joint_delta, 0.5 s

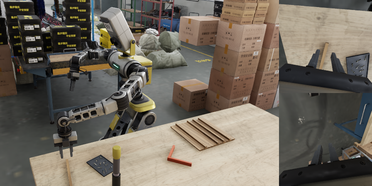R joints 50 75 -51 137 77 -74 59, 356 -216 163, 28 27 -92, -4 96 27, 21. L joints 79 43 -92 55 89 -78 -88, 554 372 57, 0 0 -100, -99 17 0, 36. Torso joints 381. Base. Camera 804 1512 897, -46 -79 -39, -87 49 5

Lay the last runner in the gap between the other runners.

L488498503492500513493498
